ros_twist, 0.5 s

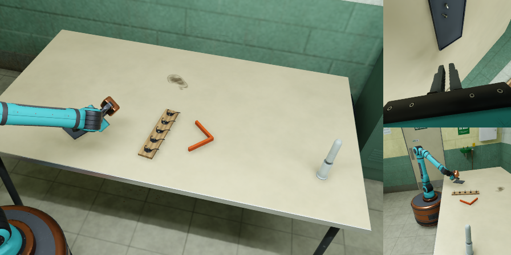R 632 -46 84, 57 48 -67, -4 82 56, 10. Base. Camera -94 -1009 1199, 59 39 -71, 60 -80 5

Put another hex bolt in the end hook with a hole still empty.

twist: {linear: {x: -0.120, y: 0.091, z: -0.024}, angular: {x: -0.56, y: -0.70, z: 0.67}}
gripper: {position: 0.010}
cmd_vel: {linear: {x: 0.000, y: 0.000}, angular: {z: 0.000}}
